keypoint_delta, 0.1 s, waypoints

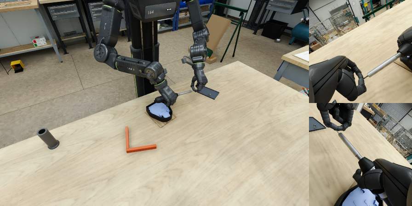R 75 558 567, 1 99 11, 77 6 -63, 0, tips 31 55 86, 16 29 61, 5 28 61, -7 24 59, -19 27 57. L 205 524 629, -26 96 -10, -47 -3 88, 0, tips 14 -34 90, 17 -42 91, 5 -38 54, -9 -36 48, -18 -34 44. Base. Camera 617, -1 70 72, 100 1 0

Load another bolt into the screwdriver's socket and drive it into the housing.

R490498493500500502500500502t497507496i500510484m500507482r498512479l501506481 L499500500501499501501499501t500496498i500504498m500500500r500500500l500500501 B500500500
